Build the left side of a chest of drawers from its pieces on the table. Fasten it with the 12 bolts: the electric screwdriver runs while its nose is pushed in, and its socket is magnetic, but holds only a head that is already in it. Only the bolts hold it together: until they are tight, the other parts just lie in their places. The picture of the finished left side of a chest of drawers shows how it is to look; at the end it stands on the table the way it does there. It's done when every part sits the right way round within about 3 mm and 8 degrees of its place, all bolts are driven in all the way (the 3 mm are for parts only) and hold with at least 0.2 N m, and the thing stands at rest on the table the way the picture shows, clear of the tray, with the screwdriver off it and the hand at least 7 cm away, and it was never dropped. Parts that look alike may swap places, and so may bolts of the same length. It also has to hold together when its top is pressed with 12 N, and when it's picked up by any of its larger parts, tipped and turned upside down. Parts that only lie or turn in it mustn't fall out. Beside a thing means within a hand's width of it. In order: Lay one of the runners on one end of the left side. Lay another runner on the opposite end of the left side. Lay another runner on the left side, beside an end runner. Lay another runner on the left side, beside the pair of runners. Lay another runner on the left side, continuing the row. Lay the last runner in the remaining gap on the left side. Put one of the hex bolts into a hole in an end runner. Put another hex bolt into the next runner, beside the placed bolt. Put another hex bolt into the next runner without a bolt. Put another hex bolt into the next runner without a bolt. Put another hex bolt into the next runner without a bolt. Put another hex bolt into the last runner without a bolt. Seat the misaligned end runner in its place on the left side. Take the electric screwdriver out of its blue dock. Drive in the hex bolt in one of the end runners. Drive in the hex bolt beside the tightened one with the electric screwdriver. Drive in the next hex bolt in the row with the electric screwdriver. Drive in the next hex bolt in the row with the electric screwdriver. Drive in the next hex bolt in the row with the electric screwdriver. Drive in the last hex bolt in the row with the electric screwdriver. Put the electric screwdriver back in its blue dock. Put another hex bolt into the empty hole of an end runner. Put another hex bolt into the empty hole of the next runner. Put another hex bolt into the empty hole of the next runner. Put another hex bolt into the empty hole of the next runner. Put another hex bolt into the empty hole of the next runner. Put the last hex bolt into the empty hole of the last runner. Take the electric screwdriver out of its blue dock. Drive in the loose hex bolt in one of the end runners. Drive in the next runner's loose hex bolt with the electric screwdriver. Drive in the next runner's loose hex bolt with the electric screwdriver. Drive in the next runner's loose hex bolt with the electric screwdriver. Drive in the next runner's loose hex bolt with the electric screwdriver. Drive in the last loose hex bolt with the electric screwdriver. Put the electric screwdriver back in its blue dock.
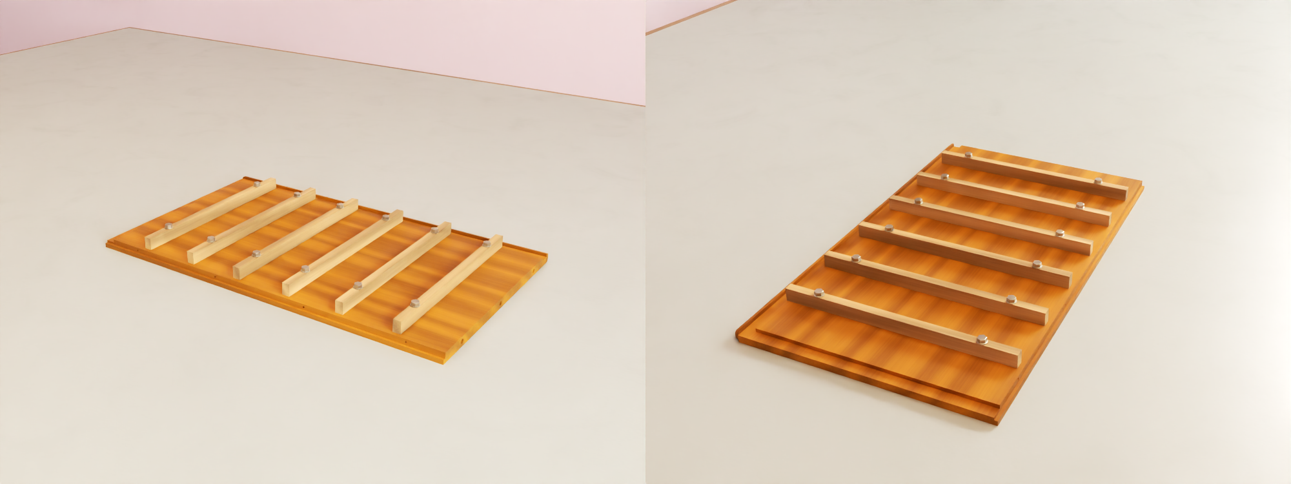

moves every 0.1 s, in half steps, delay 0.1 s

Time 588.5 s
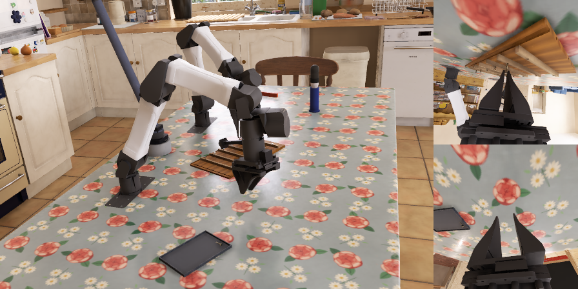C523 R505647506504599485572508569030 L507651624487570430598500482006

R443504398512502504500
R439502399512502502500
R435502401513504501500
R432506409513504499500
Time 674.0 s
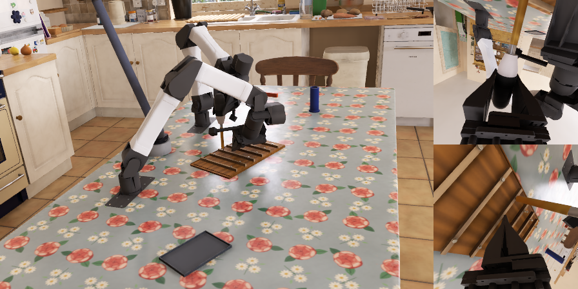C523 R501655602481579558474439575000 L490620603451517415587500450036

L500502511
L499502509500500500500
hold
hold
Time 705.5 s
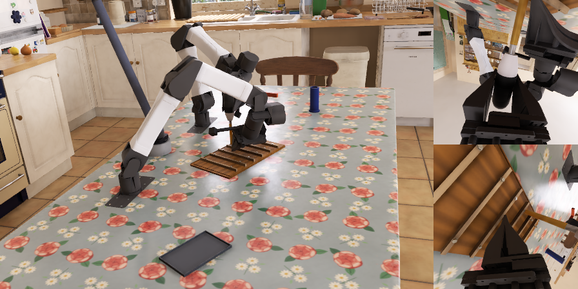C523 R501655602481579558474439575000 L498621612461518410592500461036

L498500505498500501500
hold
hold
hold
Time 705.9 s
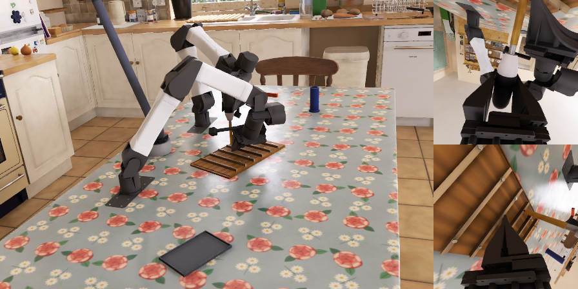C523 R501655602481579558474439575000 L498621612461518410592500461036

hold
L500512506504498505500
L503526507510494509500
L503546514518490512500
L502566521526486518500
L498582527533484524500
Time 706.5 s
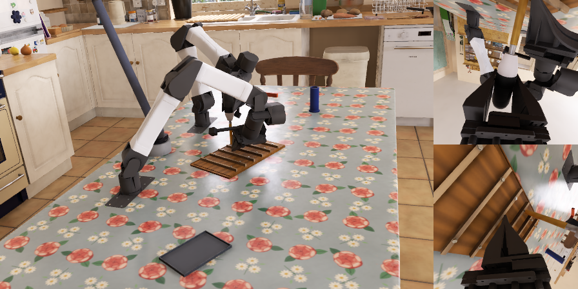C523 R501655602481579558474439575000 L498621612462518409592500461036

L494594533536484527500
L492600535539482528500
L489604537541482529500
hold
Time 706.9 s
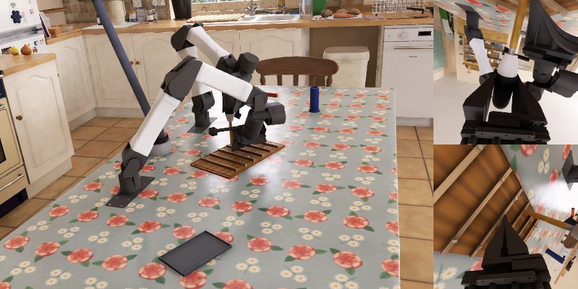C523 R501655602481579558474439575000 L498622612462518409592501461036

L489604539
hold
hold
hold
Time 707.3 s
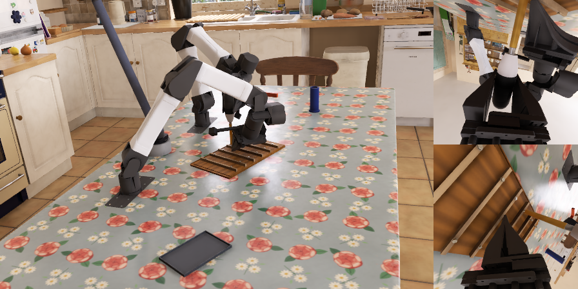C523 R501655602481579558474439575000 L498622612462518409592501461036

hold
hold
hold
hold
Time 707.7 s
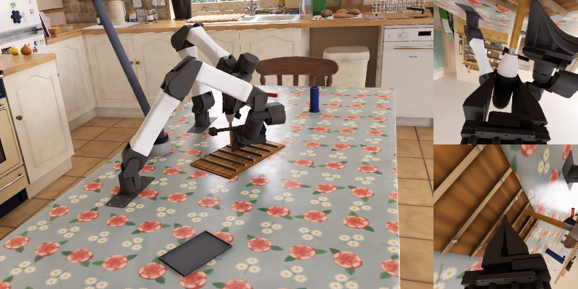C523 R501655602481579558474439575000 L498622612462518409592501461036

hold
hold
L489602539
hold
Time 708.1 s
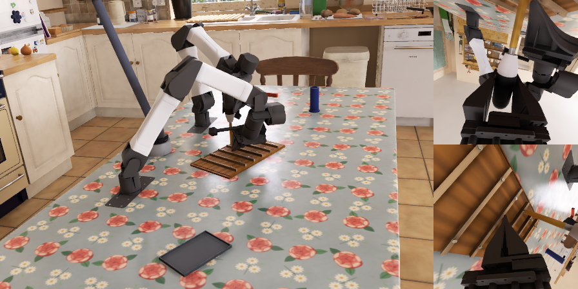C523 R501655602481579558474439575000 L498622612462518409592501461036

hold
L488602539
hold
L489602539
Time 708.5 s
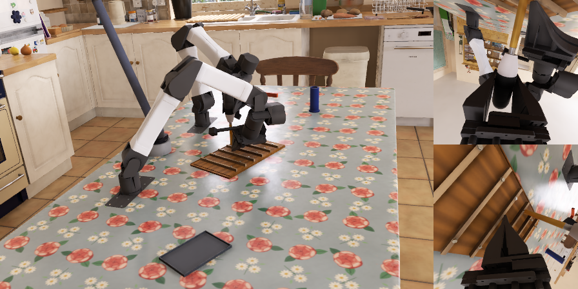C523 R501655602481579558474439575000 L498623612462518409592501461036

hold
hold
hold
L489602539
